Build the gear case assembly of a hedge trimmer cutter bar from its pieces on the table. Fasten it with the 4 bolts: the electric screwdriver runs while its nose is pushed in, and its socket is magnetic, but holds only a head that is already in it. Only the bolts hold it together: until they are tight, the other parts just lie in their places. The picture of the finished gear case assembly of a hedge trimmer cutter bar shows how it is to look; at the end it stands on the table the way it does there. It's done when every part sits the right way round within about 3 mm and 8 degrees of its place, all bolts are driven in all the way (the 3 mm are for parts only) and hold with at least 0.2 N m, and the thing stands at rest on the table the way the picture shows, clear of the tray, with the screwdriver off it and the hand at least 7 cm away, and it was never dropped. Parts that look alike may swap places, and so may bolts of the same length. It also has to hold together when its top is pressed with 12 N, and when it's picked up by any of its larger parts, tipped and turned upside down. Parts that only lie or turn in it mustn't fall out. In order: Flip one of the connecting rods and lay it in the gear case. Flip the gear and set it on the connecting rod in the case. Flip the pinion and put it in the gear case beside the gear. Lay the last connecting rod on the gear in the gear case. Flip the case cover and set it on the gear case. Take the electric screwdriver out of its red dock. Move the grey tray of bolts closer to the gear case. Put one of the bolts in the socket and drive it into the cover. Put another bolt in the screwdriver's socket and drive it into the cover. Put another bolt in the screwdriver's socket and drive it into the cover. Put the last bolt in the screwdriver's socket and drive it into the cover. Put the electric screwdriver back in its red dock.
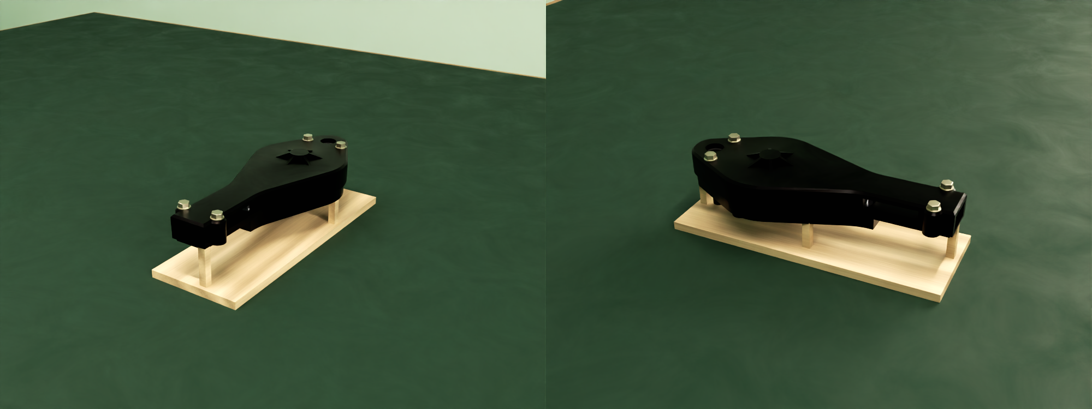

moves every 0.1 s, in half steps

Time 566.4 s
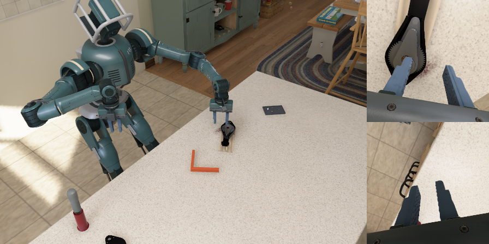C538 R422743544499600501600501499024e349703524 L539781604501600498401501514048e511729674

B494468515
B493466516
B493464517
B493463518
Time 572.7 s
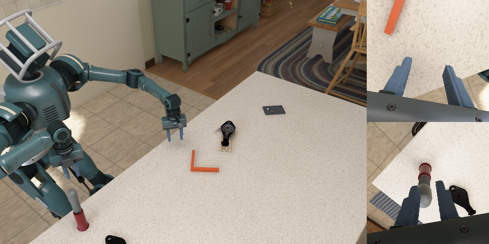C538 R391743478499600501595501533028e329703436 L481781574501600499402501480048e433729631

R518500483500494500515
R537502464502488501500
R553504446502482501516
R563506433502478501500
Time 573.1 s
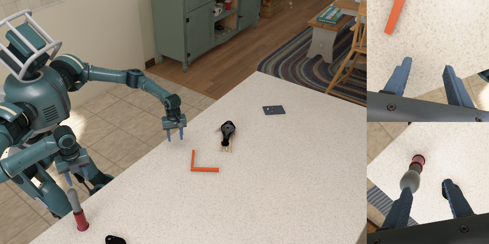C538 R400743470498600502591501542053e332704437 L481781574501600499402501480048e432729631

R568506429500474500518
R571506429500474500500
R574506428500474500517
R573512430500476500500
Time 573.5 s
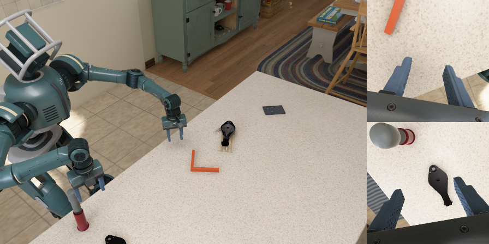C538 R414745455496600503582502558079e341704438 L481781574501600499402501480048e432729631

R568520434500476500511e551496516
R560536443500480500500
R550554451501484498500
R534572469501488498500
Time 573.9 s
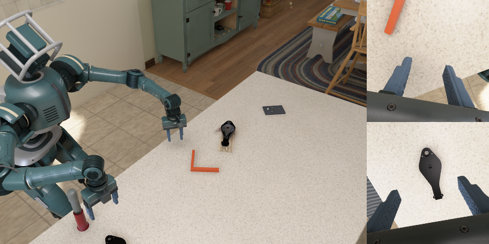C538 R426754444495600504573501568086e351705441 L481781574501600499402501480048e433729631

R521580482
R511582493498498499500
R505580496498500499505
R501580498
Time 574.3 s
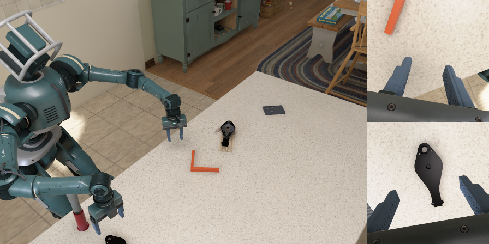C538 R428768443496600503572501570090e353712442 L481781574501600499402501480048e433729631

R500580500500500500500
R498580499500500500497
R498578499
R498578499
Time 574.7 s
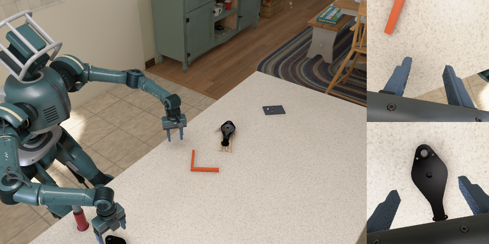C538 R427787443495600503572501570088e354718443 L481781574501600499402501480048e433729631

R500576500
R498562499
R498544499
R500522500
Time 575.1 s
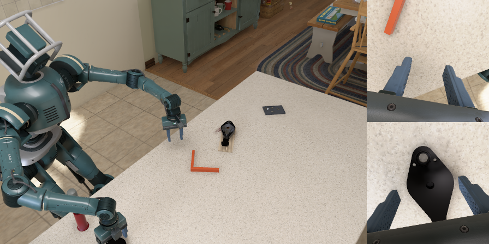C538 R427798442496600503572501570088e355723444 L481781574501600499402501480048e433729631

hold
hold
R500500500
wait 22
R500502500
R504510500
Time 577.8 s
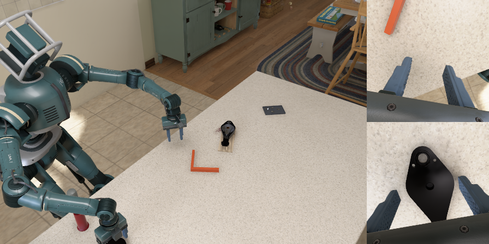C538 R427799442496600503572501570088e355724444 L481781574501600499402501480048e433729631

R506516502
R503520502
R500516500498498499500
R500510500
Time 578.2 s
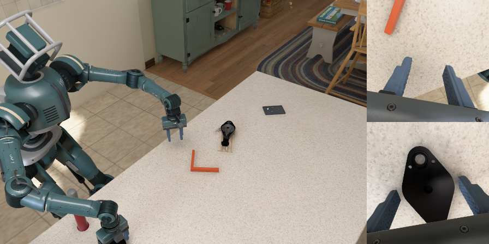C538 R428803443496600503571501570088e357725445 L481781574501600499402501480048e433729631

R500502500500500500500
hold
hold
R502500501500500500460
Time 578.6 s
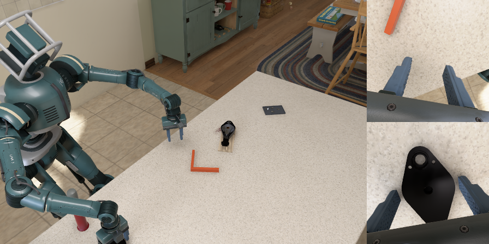C538 R428803443496600503571501570088e357726445 L481781574501600499402501480048e433729631

R502500501500500500460
R500500500500500500460
R498500499500500500460
R498500499500500500490
R500500500500500500490
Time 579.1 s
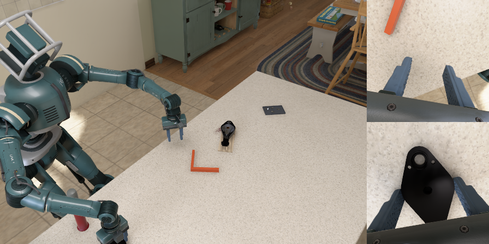C538 R428803443496600503571501570075e357726445 L481781574501600499402501480048e433729631

R500500500500500500490
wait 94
R500496500
R500484500
R501468503
R504450512e497472493
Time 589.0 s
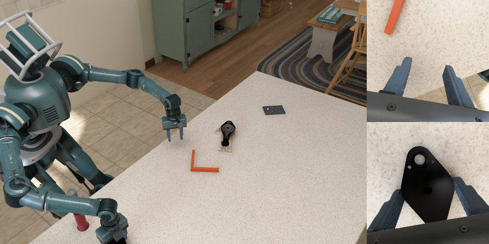C538 R428799443496600503571501570075e356724445 L481781574501600499402501480048e433729631

R509444527
R519458557
R526480583
R531492597
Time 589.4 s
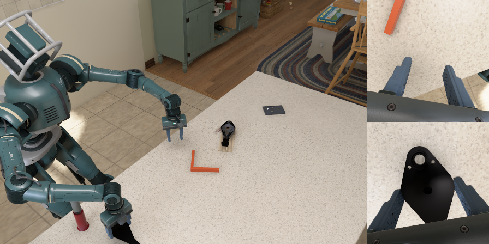C538 R431792453496600502572501570075e359720446 L481781574501600499402501480048e433729631

R530496599
R529498601
R529502601
R529502601
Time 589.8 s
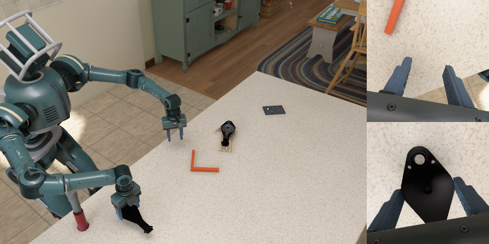C538 R438792477496600502572501570075e367722451 L481781574501600499402501480048e433729631

R529502601
R530500599
R529498596
R528496591
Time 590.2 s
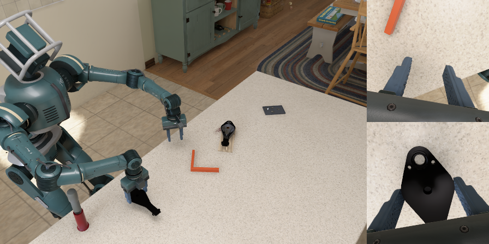C538 R445792497496600502572501570075e378723460 L481781574501600499402501480048e433729631

R524498581
R518498558
R510500537
hold
